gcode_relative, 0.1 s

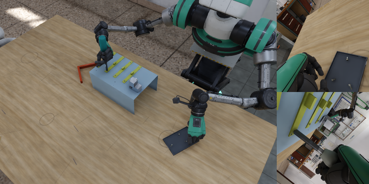R 635 -372 240, 98 16 -12, -17 97 -14, 0, tips 15 52 119, 23 44 123, 5 36 118, -10 39 72, -22 37 69. L 613 155 45, 0 0 -100, -87 -49 0, 2, tips 17 -34 106, 18 -60 108, 6 -43 74, -10 -40 66, -21 -39 59. Base. Camera 1146 260 1013, -50 -38 -78, -60 80 -1

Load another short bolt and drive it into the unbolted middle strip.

T2 G91 G1 X0.0 Y0.0 Z0.0 A0.0 B0.0 C0.0 S1.9
